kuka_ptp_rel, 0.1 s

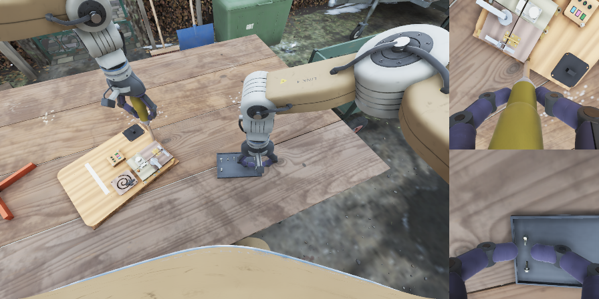R joints 91 -5 -121 75 -67 6 83, 389 -107 18, 0 -12 -99, 4 99 -12, 12, tips 0 -14 130, 0 14 130. L joints 105 19 -114 68 -75 18 38, 492 248 151, 2 -1 -100, 19 98 -1, 22, tips 0 19 145, 0 -20 146. Torso joints 483. Base. Head 0 57. Camera 94 1 579, 54 0 -84, 0 -100 0

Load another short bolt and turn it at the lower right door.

R: GRIP(11.8)
L: PTP_REL {A1 -0.06, A2 0.03, A3 0.01, A4 0.06, A5 0.04, A6 -0.07, A7 0.04}
L: GRIP(6.9)
